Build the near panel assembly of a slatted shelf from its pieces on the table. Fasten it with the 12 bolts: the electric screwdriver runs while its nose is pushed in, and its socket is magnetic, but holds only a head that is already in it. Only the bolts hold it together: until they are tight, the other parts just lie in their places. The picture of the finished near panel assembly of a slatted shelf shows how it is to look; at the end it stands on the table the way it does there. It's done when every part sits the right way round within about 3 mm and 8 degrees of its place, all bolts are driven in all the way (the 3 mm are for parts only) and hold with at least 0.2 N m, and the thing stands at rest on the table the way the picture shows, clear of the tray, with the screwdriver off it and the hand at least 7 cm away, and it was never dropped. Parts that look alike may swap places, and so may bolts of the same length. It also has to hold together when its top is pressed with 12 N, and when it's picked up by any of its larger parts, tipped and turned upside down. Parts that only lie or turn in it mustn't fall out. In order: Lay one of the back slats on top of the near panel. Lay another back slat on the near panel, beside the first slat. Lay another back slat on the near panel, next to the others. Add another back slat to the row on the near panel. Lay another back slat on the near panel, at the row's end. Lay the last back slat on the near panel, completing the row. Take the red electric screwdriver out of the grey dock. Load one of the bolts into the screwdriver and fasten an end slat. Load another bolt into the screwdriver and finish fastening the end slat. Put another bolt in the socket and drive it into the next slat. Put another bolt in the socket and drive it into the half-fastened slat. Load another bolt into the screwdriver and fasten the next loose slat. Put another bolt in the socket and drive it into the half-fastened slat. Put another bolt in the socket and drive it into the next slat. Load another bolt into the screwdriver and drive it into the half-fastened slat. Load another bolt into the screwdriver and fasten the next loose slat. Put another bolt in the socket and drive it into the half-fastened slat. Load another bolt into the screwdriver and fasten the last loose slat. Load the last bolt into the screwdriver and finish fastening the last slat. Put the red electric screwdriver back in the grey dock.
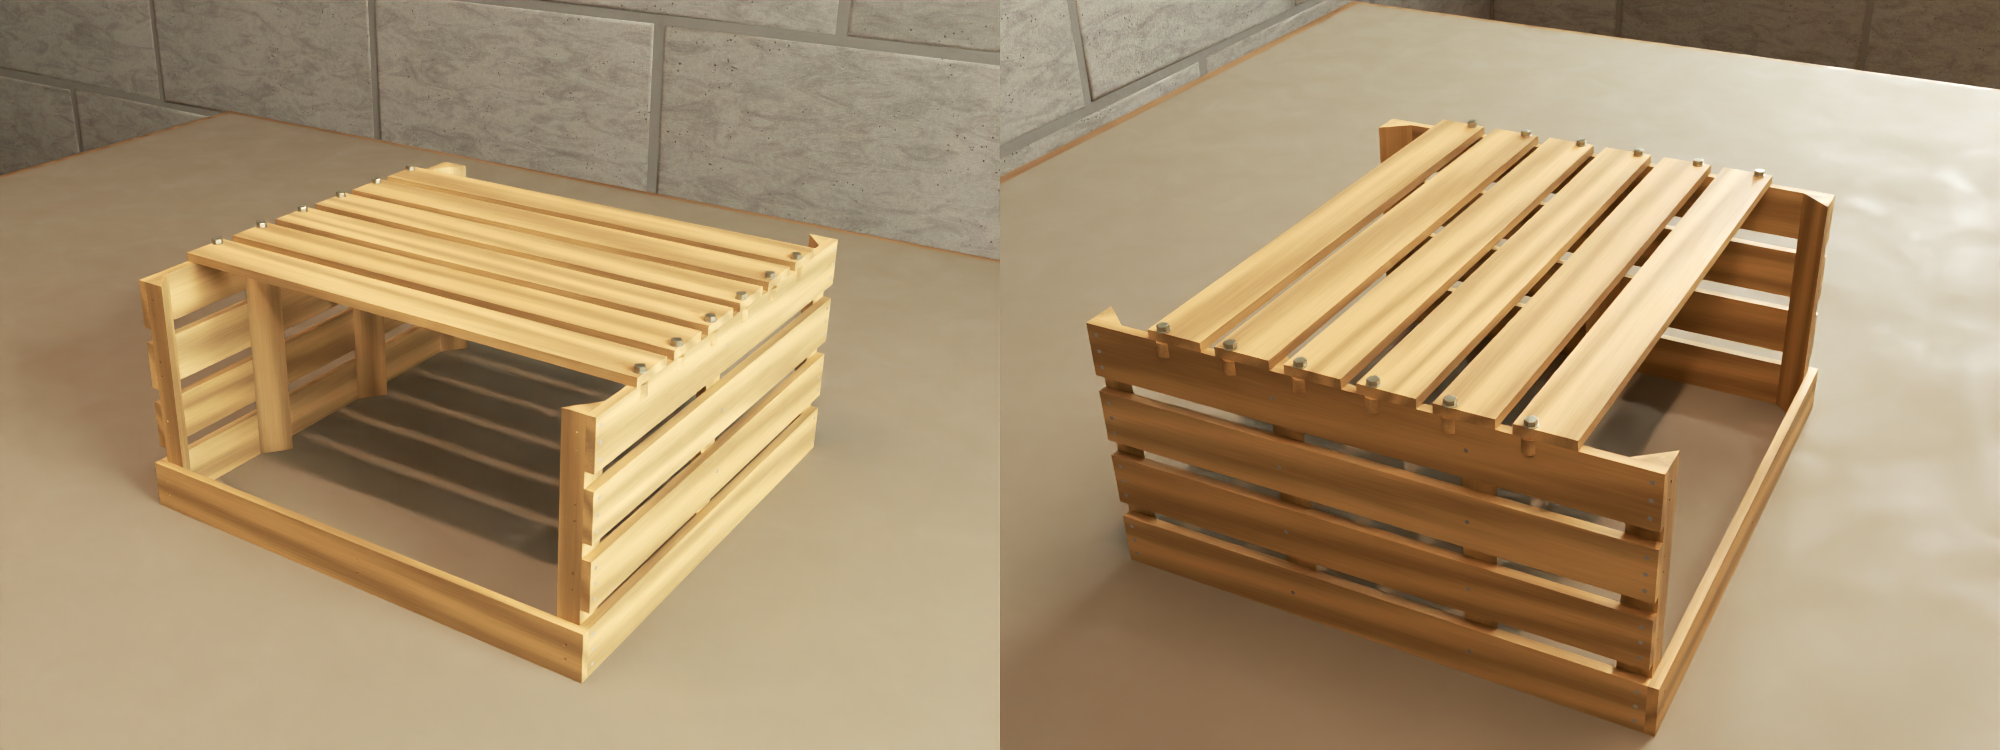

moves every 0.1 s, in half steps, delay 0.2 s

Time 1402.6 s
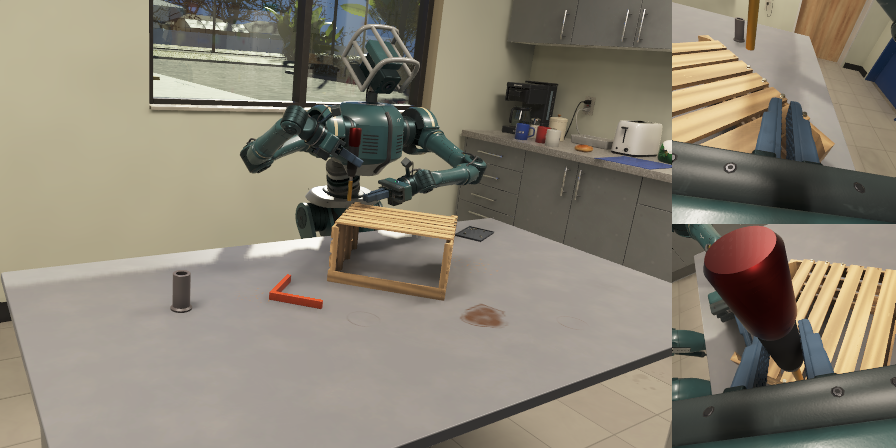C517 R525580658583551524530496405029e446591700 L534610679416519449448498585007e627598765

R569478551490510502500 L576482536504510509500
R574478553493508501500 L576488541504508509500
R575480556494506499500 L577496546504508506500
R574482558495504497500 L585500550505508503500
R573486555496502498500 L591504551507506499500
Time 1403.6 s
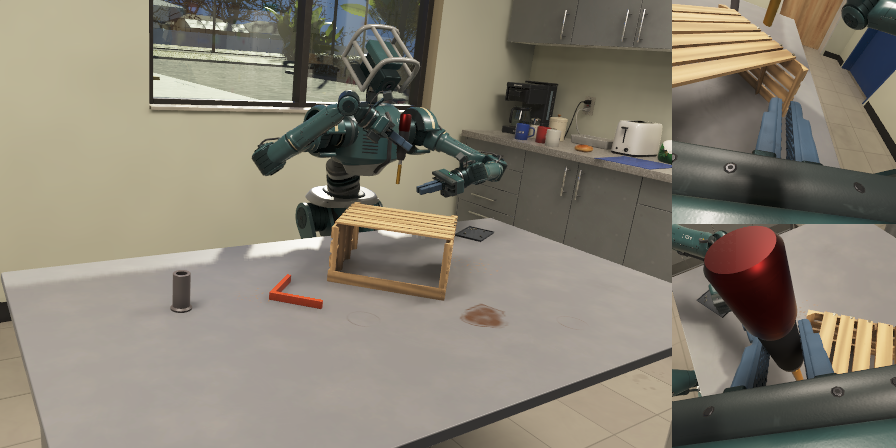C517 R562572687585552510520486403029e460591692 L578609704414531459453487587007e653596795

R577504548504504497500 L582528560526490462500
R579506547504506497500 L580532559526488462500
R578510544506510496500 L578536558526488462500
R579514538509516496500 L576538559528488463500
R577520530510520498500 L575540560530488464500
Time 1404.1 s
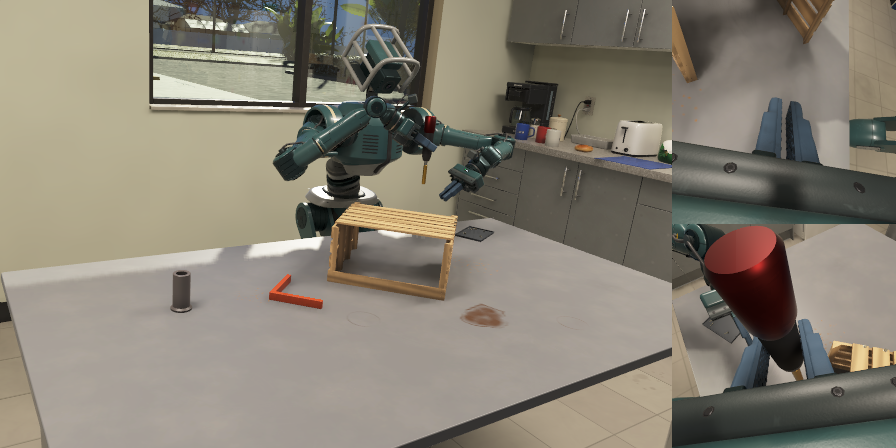C517 R583574700586550507515489402029e477592687 L599617719435566463440485578007e661580810

R567524523510524498500 L576540566531486462500
R553526516509524500500 L577540569533486461500e503464529
R534522508507518499500 L577540569533482461500
R519518503504512500500 L576538568535480462500
R508512502 L571534568536480464500
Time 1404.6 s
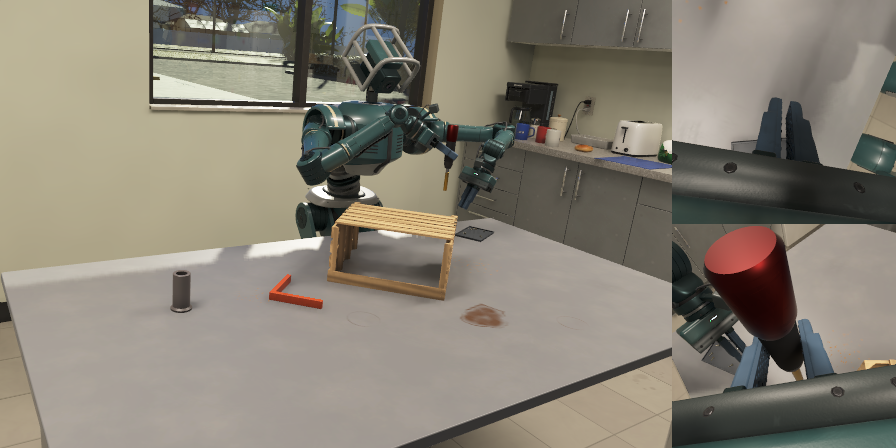C517 R599580705587549495496498400029e493594687 L620627737468592479424488564007e662571819

R502504501502502501500 L567532570535478466500
L564534573537474467500
L560538576540470469500e498490495
L556542576543466473500
L549538572541464476500
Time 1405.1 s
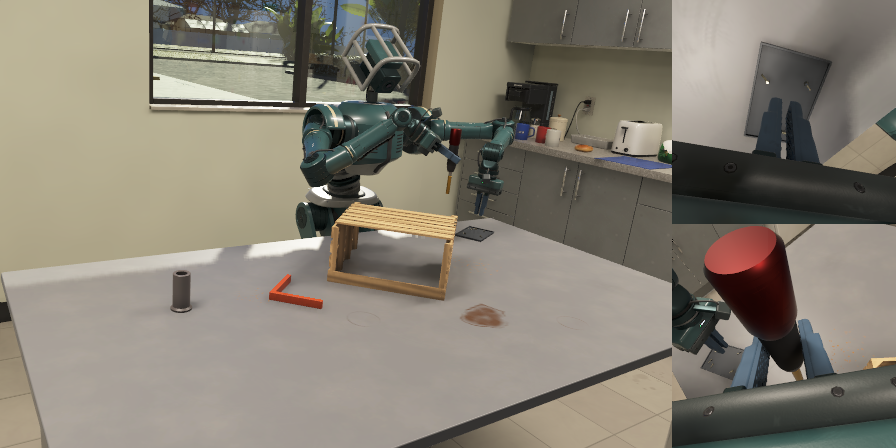C517 R600581706587549493493499400029e494595687 L638637757499600509409495541007e662568821

R499498502 L536530561536468482500
L523518548527474487500
L512510529517484493500
L504506513508492497500
hold
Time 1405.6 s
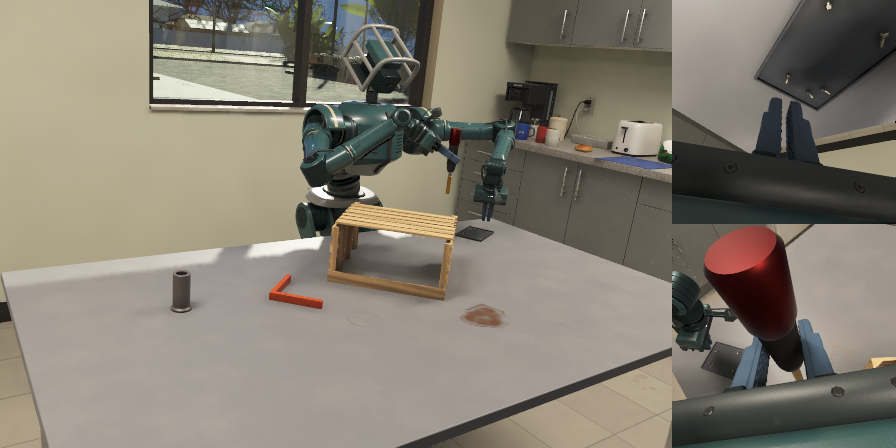C517 R600581706587549493493499400029e494595687 L647643771507593537401501516007e662570819

L499500502
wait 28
L499502502
L497510501
L497518501500502500500
L499526502
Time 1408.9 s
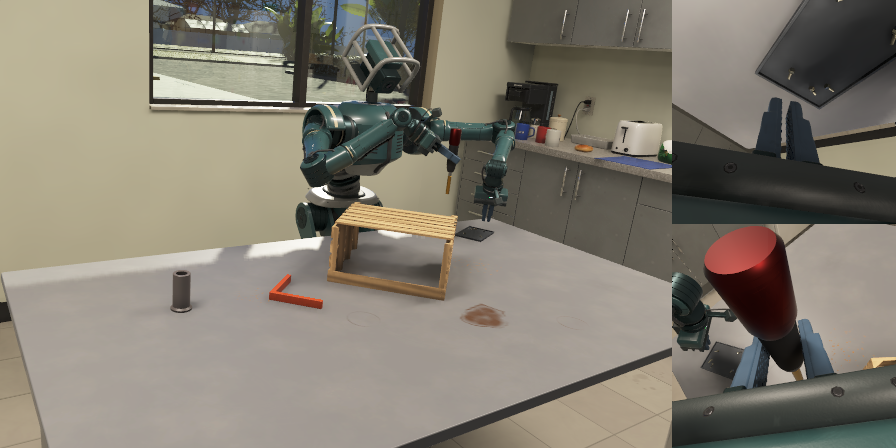C517 R600581706587549493493499400029e494595687 L647644772507592538401501515007e662570819

L499530502500504500500
L499528502
L500522500
L500516500
L498512499
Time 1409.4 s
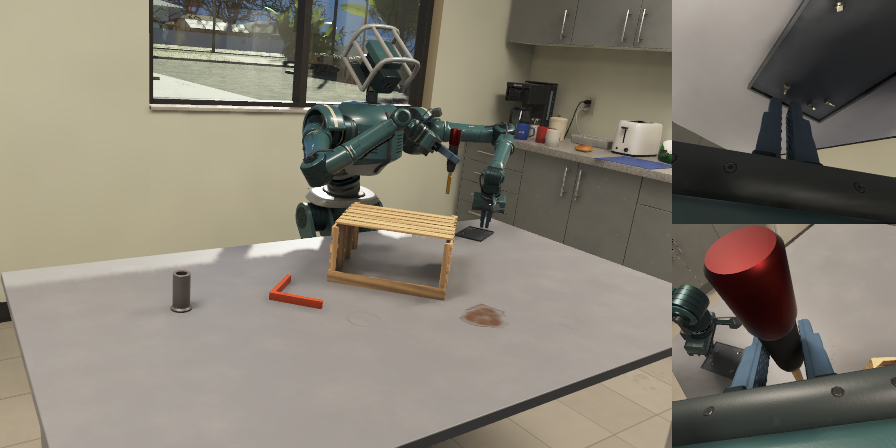C517 R600581706587549493493499400029e494595687 L646651772508592539401501517007e662573817

L500508500
L501504498
L501502498
hold
hold
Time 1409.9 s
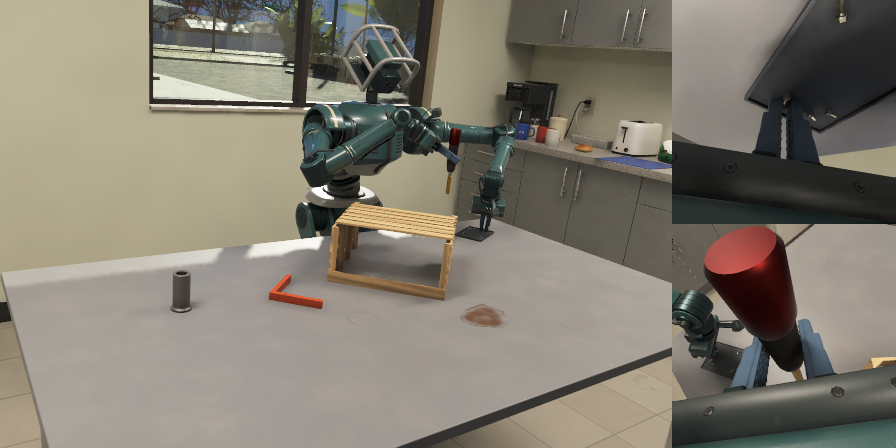C517 R600581706587549493493499400029e494595687 L646653772508592538401501517007e662574817

L500502500500500500493
hold
hold
hold
hold
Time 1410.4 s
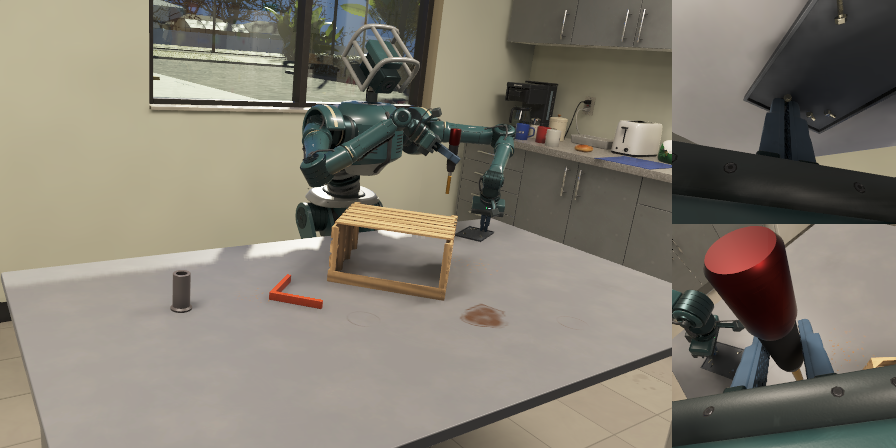C517 R600581706587549493493499400029e494595687 L646653772507592539401501517002e662574817

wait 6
L500498500
L500494500
L496490498
L493490496
L492498494
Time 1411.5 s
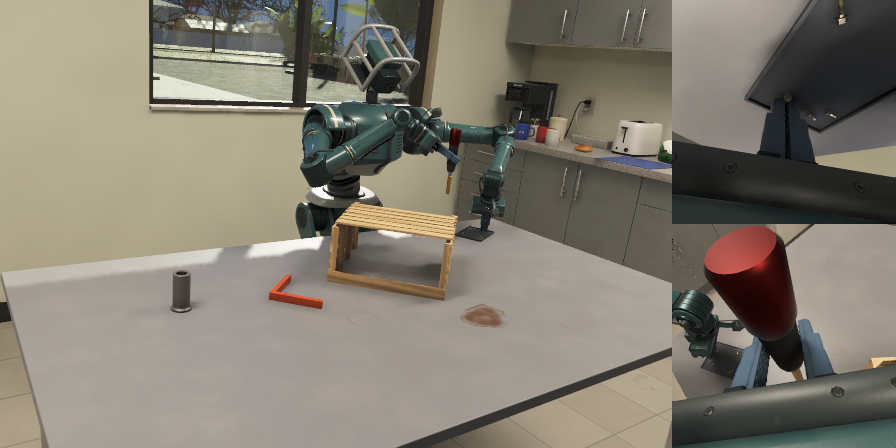C517 R600581706587549493493499400029e494595687 L646652772508592539401501517002e662574817

L494506495
L498510499
L500508500
hold
L500502500
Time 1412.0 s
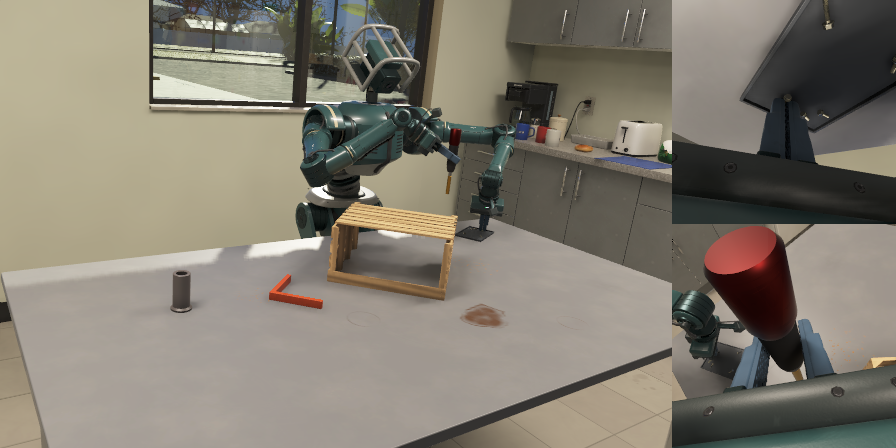C517 R600581706587549493493499400029e494595687 L645653771508592538401501517002e662574815

hold
hold
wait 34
L502502501500500500514
L502502501500500500507
hold
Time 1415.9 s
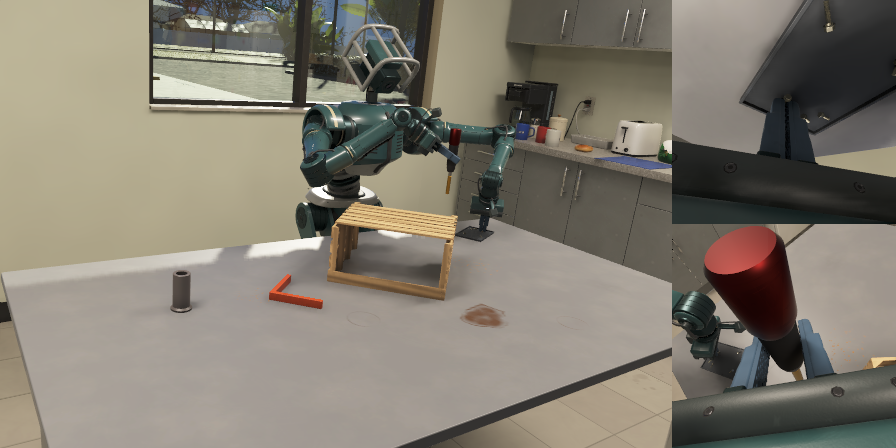C517 R600581706587549493493499400029e494595687 L645653770507592538401501517002e662574815

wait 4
L499498502
L499494502e499490502
Re500500500 L499488502496500500500
L500480500491500500500e503490521
L500476500481500502500
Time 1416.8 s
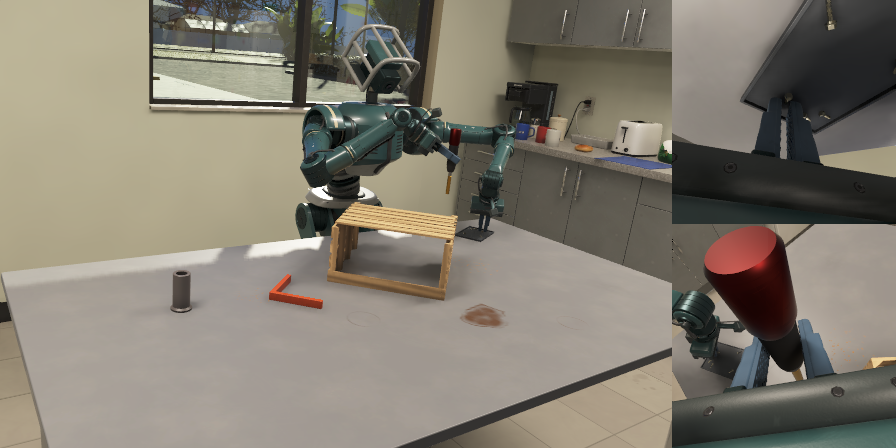C517 R600582706587549493493499400029e495596687 L645653771508592538401501517007e662572816

L500482500475500505500
L501480498467500508500
L501482498465500507500
L500486500468500506500
L501490498473500504500
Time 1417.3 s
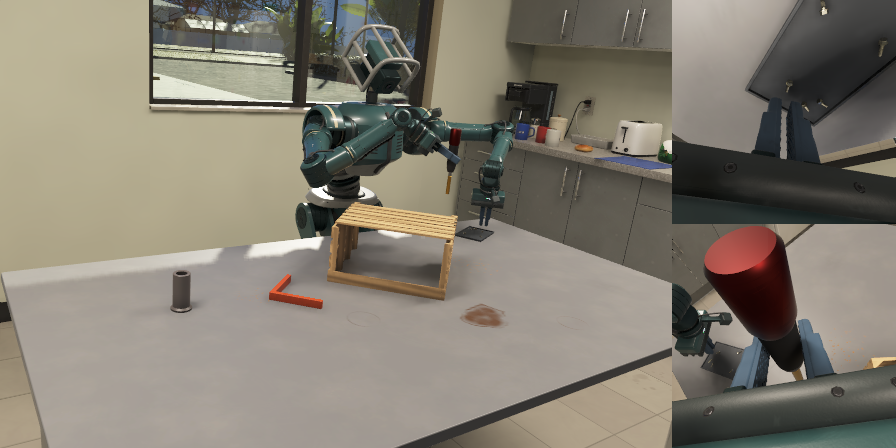C517 R600581706587549494493499400029e494595687 L645647771504599517401501517007e662572833

L501494498483500503500
hold
L498500499497500501500
hold
hold
